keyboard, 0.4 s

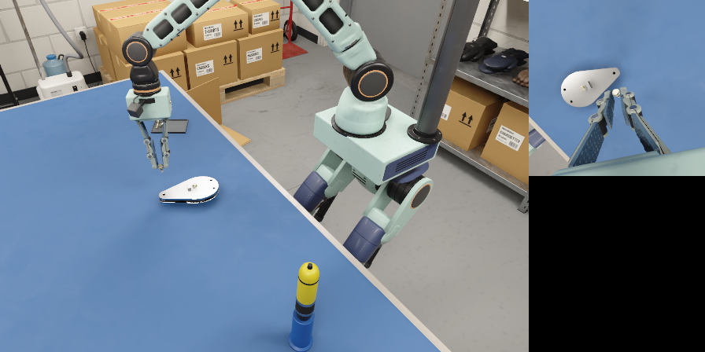R -264 640 828, 4 98 -17, -99 1 -14, 14. Camera 752, 1 64 77, 100 -1 0

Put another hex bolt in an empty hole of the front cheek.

> d3 f24 s33 k5 l1 x5
